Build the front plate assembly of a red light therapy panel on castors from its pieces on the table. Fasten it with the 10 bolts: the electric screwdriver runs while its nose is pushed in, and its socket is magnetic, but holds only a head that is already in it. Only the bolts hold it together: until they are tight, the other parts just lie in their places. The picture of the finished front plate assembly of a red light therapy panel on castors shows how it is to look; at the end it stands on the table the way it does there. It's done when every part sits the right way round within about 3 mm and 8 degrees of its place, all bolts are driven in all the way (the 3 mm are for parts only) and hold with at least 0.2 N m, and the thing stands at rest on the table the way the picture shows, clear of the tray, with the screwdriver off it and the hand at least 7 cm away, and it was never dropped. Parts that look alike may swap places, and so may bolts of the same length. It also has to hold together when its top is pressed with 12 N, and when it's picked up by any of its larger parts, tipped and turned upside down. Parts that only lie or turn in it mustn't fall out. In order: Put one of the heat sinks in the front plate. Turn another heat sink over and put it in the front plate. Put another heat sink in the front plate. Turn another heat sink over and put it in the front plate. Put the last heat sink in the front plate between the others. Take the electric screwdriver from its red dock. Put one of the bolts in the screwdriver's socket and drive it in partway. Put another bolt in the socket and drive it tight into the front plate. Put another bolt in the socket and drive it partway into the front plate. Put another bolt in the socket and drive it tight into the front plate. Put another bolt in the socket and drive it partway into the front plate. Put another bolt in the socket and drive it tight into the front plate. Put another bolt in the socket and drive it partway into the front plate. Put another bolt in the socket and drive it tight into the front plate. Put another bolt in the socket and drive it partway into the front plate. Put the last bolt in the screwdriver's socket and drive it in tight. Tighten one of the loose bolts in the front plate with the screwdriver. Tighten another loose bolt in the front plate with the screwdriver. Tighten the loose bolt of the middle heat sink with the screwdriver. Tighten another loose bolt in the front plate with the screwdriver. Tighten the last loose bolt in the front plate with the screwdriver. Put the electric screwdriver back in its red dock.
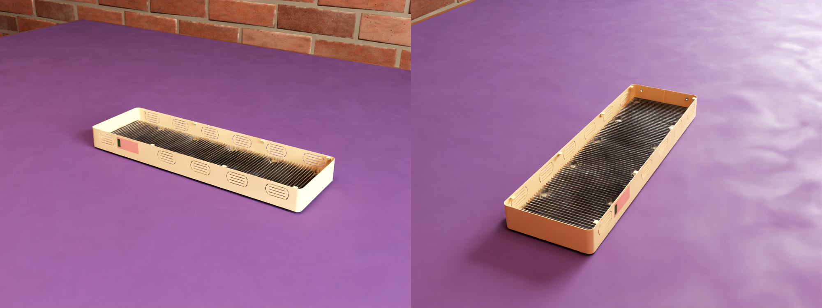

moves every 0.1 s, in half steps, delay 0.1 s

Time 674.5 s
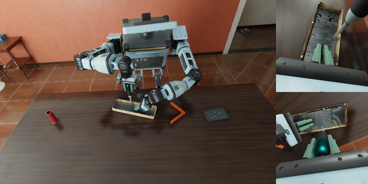C544 R471683444500600499404500527034e399636470 L479716432431570519527500596008e583677463

hold
R501510498
hold
hold
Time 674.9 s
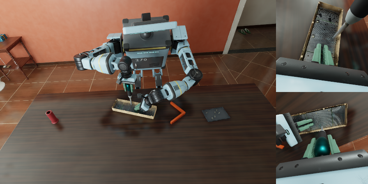C544 R471683444499600499404500527034e399636470 L479716432431570519527500596008e583677463

R500510500
hold
hold
hold
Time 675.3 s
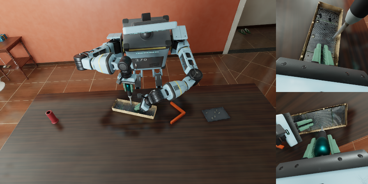C544 R471683444500600499404500527034e399636470 L479716432431570519527500596008e583677463

hold
hold
hold
Re517626480
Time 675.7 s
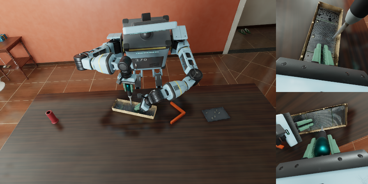C544 R471683444500600499404500527034e399636470 L479716432431570519527500596008e583677463

hold
hold
hold
hold
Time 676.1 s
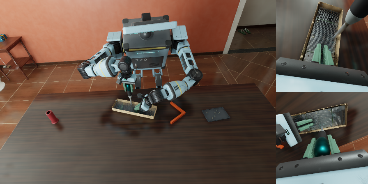C544 R471683444500600499404500527034e401651467 L479716432431570519527500596008e583677463

R501508498
R501506498e496492502
R500500500
R500494500e495482504
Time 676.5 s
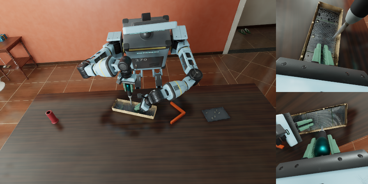C544 R471683444500600499404500527034e401650468 L479716432431570519527500596008e583677463

R500492500
R500492500e495478504
R500490500
hold
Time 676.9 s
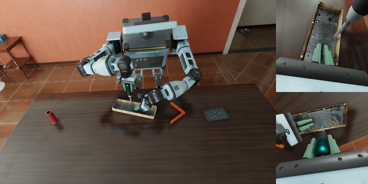C544 R471682444500600499404500527034e400646468 L479716432431570519527500596008e582677463

hold
hold
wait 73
L499508502
R500494500e499486502 L500502500
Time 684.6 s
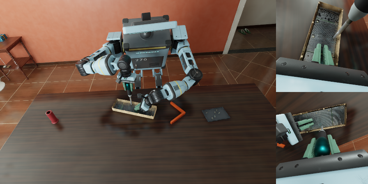C544 R471681444500600499404501527034e400645468 L479716432431570519527500596008e582677463

R498490499 L503492500
R500484497e500474503 L510478500497502498500
R501478498e500468503 L524470497495504497500e518484496
R503472500e502462504 L543470494492508494500
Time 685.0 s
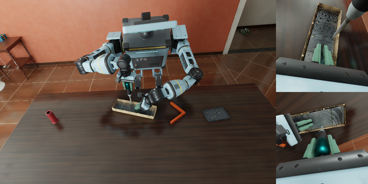C544 R471678443500600499404501527034e400642469 L481712432432571519528501596008e583675462

R503470502e505462503 L566474490489512492500e542478500
R507464500 L580474483484516491500
R510466503 L595492487484518488500
R516454502e518468496 L600484480481518489500
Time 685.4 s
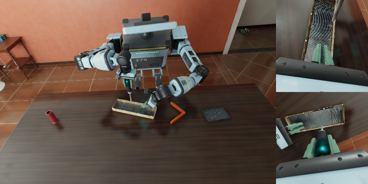C544 R472672444500600499404500527034e400635469 L496708429439577518537508592008e592671463

R518458503e520464499 L602490481482518487500e554474516
R519456501 L602488484483520486500
R520460502e523460502 L601490488486520485500
R526456501e525448506 L599478482485520487500
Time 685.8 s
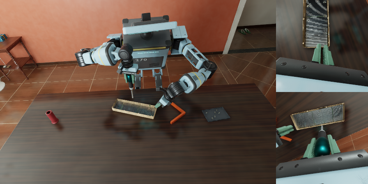C544 R476663444500600499404500527034e404628469 L518705426449585515551516584008e604666466

R530466502 L599486484485522487500
R534474500 L599490484485522487500
R539482501 L601494486486520485500
R543488501 L600498487489520485500e537478524
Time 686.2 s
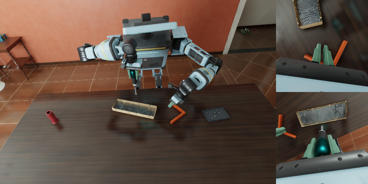C544 R483656444500600499404500527034e411620469 L541702422460591512566519573008e614661471

R546490501 L599502492489522485500
R548492502 L601508493489524485500
R548494502 L603514492492522484500
R548494502 L605516491492522484500
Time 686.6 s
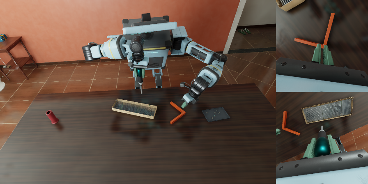C544 R493654445500600499404500527034e420618466 L563703420472595510579517559008e622658476

R549494500 L603516490492524484500
R549492500 L605518491492524484500
R548490502 L603518492492522484500
R548490502 L602516491490522486500e523490526
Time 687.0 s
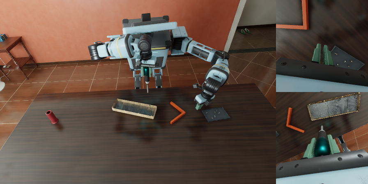C544 R504653445500600499404500527034e430617464 L586707418485599507590511543008e628657482

R549490500 L600516490490522486500
R547490499 L593516490492522487500
R543492501 L576520493494518488500
R540492502 L559518493495514489500
